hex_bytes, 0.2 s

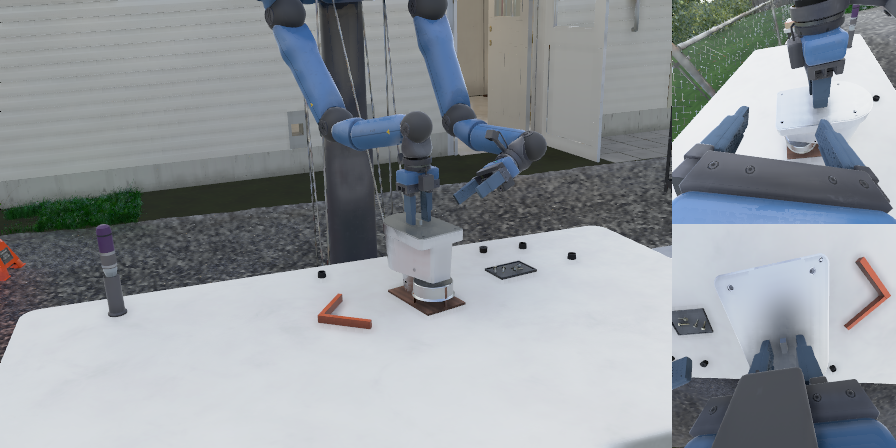R 172 513 1603, 0 100 0, -88 0 -48, 34. L 298 459 1597, -78 38 -50, -36 37 85, 94. Base. Camera 1480, -2 31 95, 100 6 0

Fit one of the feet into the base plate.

7DA81070E8018188008C47967C06E2800800800000800800800
